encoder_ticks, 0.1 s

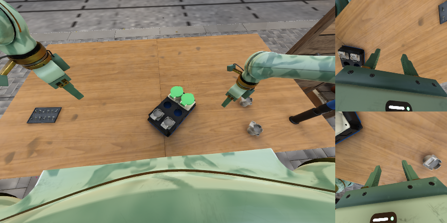R joints 99 68 -114 117 104 -82 39, 402 -327 112, -1 2 -100, 57 -82 -2, 59. L joints 110 67 -98 121 131 -110 43, 411 301 256, 0 0 -100, 72 70 0, 59. Torso joints 316. Base. Camera 138 -6 571, 45 -4 -89, -9 -100 0
3178,2820,751,3381,3227,1118,2495,59,3296,2807,932,3424,3536,802,2543,59,316,0,0,2048

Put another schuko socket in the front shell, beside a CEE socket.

3162,2871,775,3307,3249,1114,2205,59,3296,2806,932,3424,3536,802,2543,59,316,0,0,2048
